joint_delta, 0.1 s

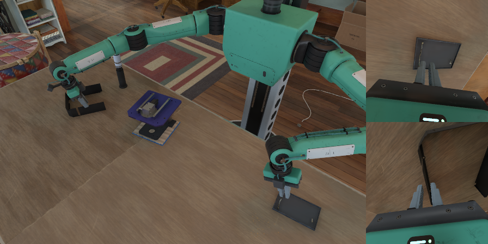R joints 83 39 -89 26 -85 97 17, 701 -563 69, -22 12 -97, -49 -87 1, 18. L joints 84 61 -97 110 73 -96 59, 520 395 63, -5 33 -94, -14 93 33, 9. Torso joints 559. Base. Camera 1095 444 883, -52 -48 -70, -66 75 -2

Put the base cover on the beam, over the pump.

R477512505526506479511500 L500500500500500500500501 B500500500
